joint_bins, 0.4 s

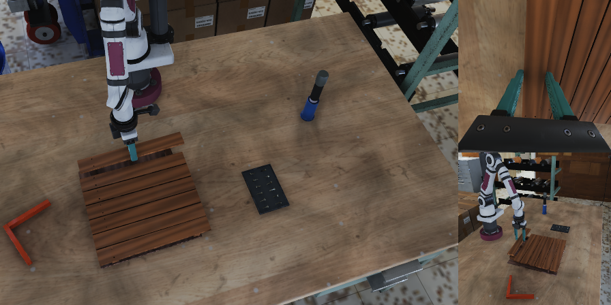R joints 15 22 130 -7 33 62, 288 -72 81, -1 2 -100, 100 5 -1, 41. Camera 1003 -117 1210, -47 24 -85, 32 94 8

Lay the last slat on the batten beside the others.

133 139 133 133 108 131 109
